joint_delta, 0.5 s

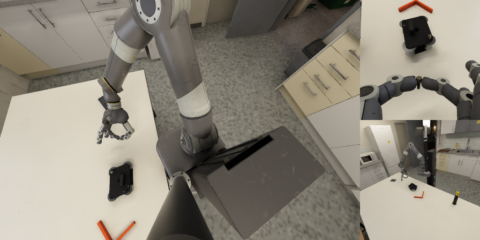R joints 8 33 44 123 8 61 -56, 278 333 122, -58 40 -71, 56 83 0, 7, tips 0 -17 158, 30 95 176, 0 13 160, -30 94 176. Torso joints 673. Base. Head -30 68. Camera -10 128 757, 32 -19 -93, -50 -87 0

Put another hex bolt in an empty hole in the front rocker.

R575565592639682421404493t500505498i500500500m500492496r500501500 B500500500
